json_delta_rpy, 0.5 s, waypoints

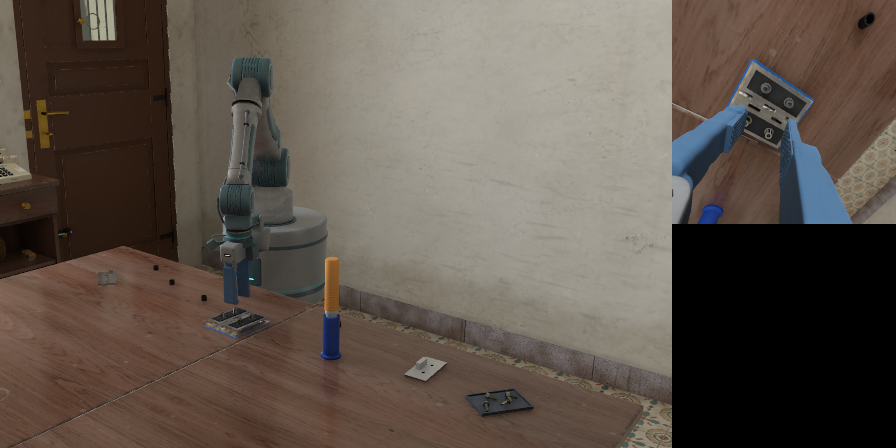R 463 284 839, -7 -2 -100, -97 -22 7, 46. Base. Camera 1737 1486 1505, -78 -56 -27, -59 81 1

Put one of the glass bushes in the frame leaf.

{"arm": {"position": {"x": -1.7, "y": -35.3, "z": -0.6}, "rotation": {"roll": 0.1, "pitch": -0.8, "yaw": -3.9}, "grip": 0.28}}
